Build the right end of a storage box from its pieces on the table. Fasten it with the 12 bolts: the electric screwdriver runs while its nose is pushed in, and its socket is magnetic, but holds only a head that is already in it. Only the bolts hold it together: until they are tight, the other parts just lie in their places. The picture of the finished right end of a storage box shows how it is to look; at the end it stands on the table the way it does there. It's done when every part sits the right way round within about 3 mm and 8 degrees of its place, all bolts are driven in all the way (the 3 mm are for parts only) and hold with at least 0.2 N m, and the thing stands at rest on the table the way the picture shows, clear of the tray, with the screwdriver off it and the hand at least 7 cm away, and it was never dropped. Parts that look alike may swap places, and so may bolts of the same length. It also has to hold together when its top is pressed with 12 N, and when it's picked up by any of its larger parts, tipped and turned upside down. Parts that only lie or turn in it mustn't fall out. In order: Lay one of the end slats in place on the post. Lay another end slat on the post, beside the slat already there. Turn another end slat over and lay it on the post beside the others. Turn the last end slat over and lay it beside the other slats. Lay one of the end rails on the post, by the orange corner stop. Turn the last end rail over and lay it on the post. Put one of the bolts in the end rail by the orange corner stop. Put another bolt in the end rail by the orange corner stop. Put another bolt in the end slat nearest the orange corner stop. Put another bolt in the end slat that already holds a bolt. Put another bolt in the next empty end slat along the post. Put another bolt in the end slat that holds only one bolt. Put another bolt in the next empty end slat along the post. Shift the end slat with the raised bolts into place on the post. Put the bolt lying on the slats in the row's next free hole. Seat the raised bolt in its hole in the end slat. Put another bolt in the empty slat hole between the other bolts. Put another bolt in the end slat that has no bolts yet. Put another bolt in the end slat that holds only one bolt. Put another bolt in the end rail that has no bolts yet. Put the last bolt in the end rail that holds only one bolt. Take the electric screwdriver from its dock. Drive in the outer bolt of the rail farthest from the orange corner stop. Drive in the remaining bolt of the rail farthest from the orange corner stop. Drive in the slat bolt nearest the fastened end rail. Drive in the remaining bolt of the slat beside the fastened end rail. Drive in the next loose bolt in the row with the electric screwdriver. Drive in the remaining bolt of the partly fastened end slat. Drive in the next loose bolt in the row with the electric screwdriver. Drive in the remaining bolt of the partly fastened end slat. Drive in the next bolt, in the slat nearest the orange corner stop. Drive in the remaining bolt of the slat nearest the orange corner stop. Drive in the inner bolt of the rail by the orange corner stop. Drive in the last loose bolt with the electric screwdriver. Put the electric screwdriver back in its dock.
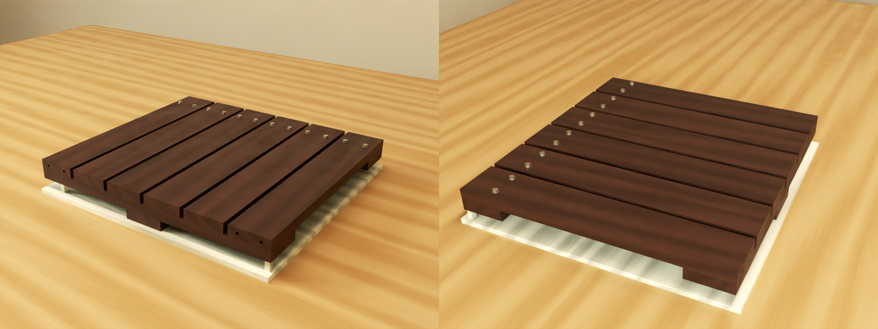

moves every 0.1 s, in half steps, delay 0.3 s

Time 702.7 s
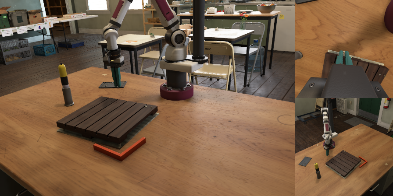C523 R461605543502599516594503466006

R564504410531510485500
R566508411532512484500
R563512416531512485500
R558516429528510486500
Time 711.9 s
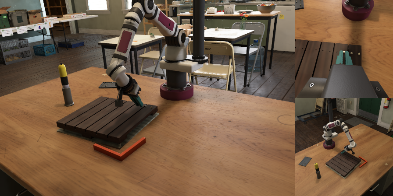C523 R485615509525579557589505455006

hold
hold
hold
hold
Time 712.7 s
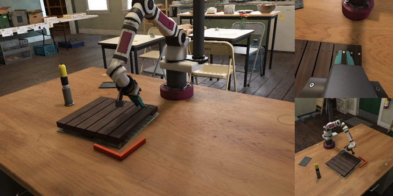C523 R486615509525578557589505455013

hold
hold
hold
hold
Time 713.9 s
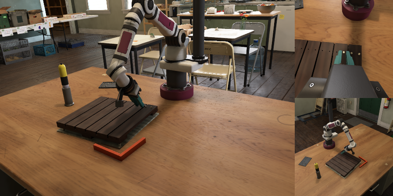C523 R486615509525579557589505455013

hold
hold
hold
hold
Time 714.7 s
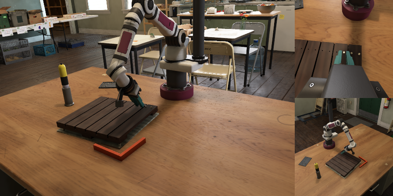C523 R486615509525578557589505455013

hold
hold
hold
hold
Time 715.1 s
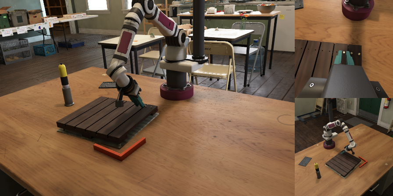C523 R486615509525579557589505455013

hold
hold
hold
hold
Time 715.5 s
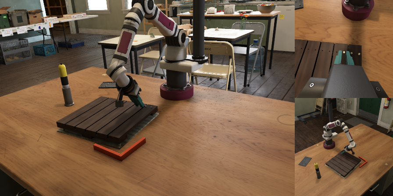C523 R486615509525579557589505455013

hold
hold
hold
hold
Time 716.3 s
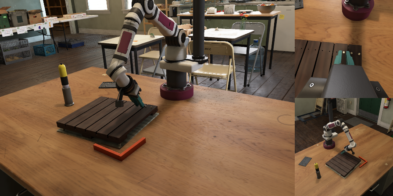C523 R486615509525579557589505455013

hold
hold
hold
hold
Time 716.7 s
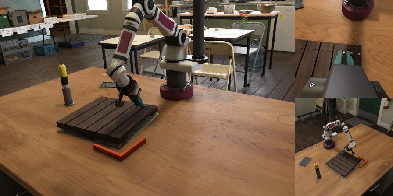C523 R486615509525578557589505455013

hold
hold
hold
hold
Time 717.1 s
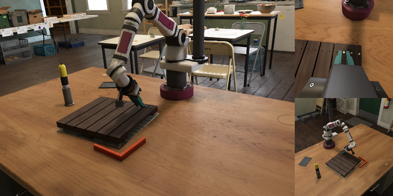C523 R486615509525579557589505455013

hold
hold
hold
hold
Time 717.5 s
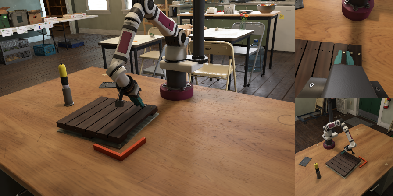C523 R486615509525579557589505455013

hold
hold
hold
hold
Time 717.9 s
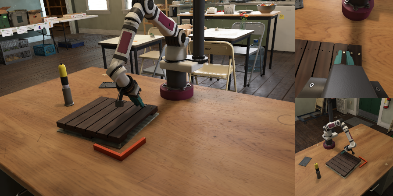C523 R486615509525579557589505455013

hold
hold
hold
hold
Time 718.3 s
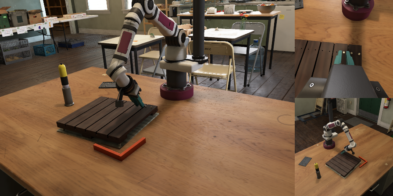C523 R486615509525579557589505455013

hold
hold
hold
hold
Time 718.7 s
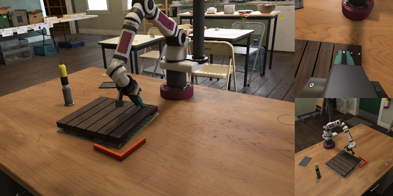C523 R486615509525579557589505455013

hold
hold
hold
hold
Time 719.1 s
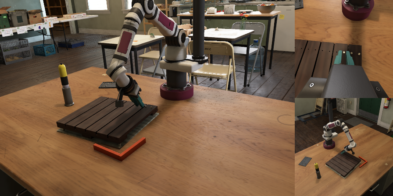C523 R486615509525579557589505455013

hold
hold
hold
hold
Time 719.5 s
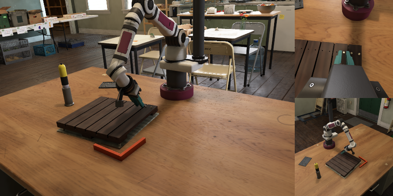C523 R486615509525579557589505455013

hold
hold
hold
hold
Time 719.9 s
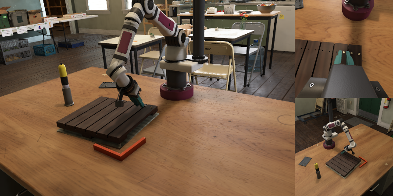C523 R486615509525579557589505455013

hold
hold
hold
hold
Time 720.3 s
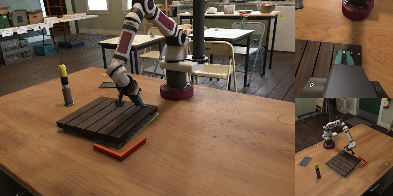C523 R486615509525579557589505455013

hold
hold
hold
hold
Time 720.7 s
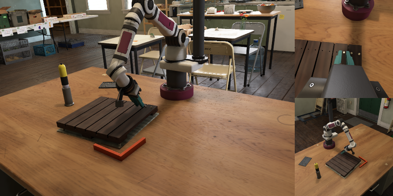C523 R486615509525579557589505455013

hold
hold
hold
hold
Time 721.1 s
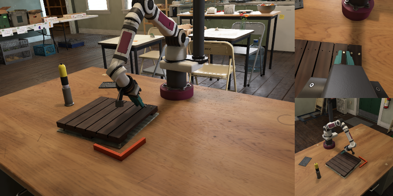C523 R486615509525579557589505455013

hold
hold
hold
hold
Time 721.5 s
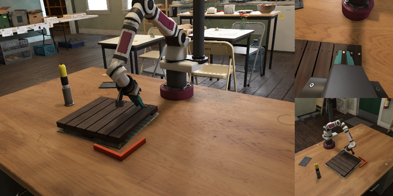C523 R486615509525579557589505455013

hold
hold
hold
hold
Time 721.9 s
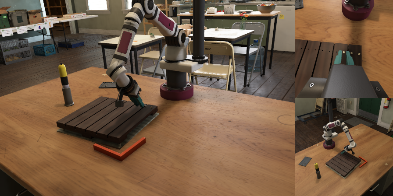C523 R486615509525579557589505455013

hold
hold
hold
hold
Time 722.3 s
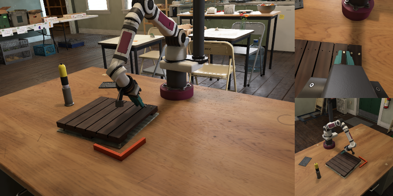C523 R486615509525579557589505455013

hold
R501492498
R501480498497500501500
R492472510489500503500
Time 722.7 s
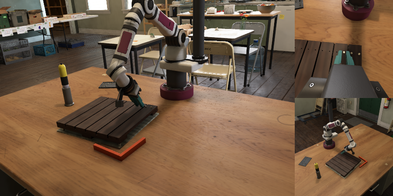C523 R486615509525579557589505455013

R476474530480498507500
R459478553471496511500
R445482570465494513500
R437488579464494514500
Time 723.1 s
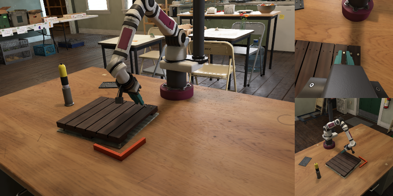C523 R485611510523582553589504454013

R436492581464494514500
R437494584466492515500
R438494591467490514500
R441494593471488511500
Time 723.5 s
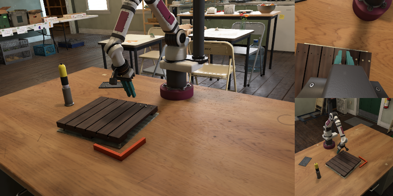C523 R473608525514594531590501457013

R447496592475486511500
R453498588480486512500
R458498587482486508500
R463500582484486507500
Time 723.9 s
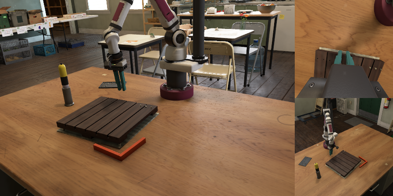C523 R461607543505600508593498463013

R468502578484486507500
R473504577484488507500
R478506577483490506500
R478510580481492505500
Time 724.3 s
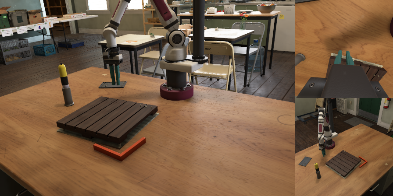C523 R453607560499600493596499472013

R479514582476492505500
R482518589474492506500
R485522597471494507500
R486526602469494506500
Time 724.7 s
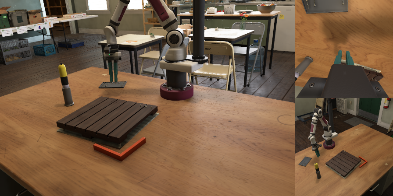C523 R448608575496598479598499478013

R488528603467496507500
R491528603465496506500
R493528604464498507500
R494528597467498507500
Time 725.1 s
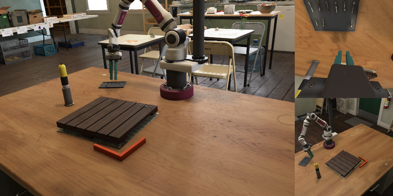C523 R445612595494590457599499483013

R493532583469498506500
R493534558477498503500
R496536528487500502500
R499528506
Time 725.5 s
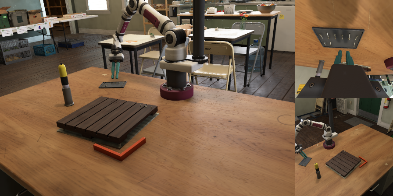C523 R444617615492576436599499485013

hold
R500504500
hold
hold
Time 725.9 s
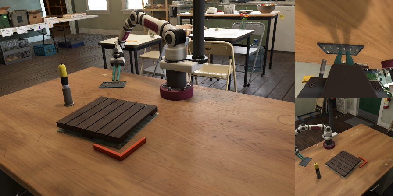C523 R443623620491570429599499486013

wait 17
R500502500
R500504500
R500506500499498502500
R498508499
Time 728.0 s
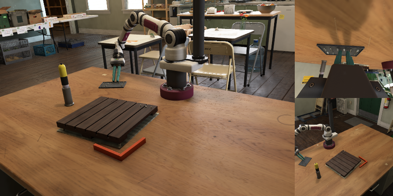C523 R443624620491570430599499486013

R499508497500498500500
R499508497
R500506500500498500500
hold
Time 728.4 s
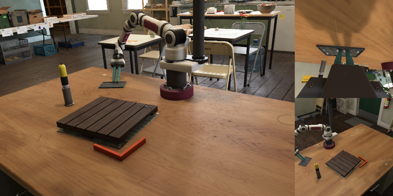C523 R443625620491570429599499487013

hold
hold
R500504500500500500487
hold
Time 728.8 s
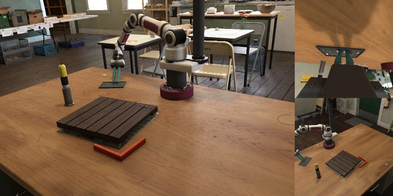C523 R443625620492570429599499488013

hold
R501504498503500499500
hold
hold
hold
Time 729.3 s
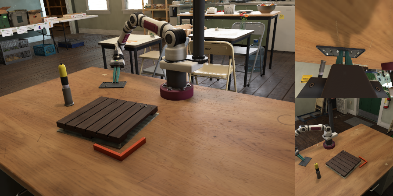C523 R443625620491570429599500488006

hold
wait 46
R502496501
R502484501503500499500
R501468489510502499500
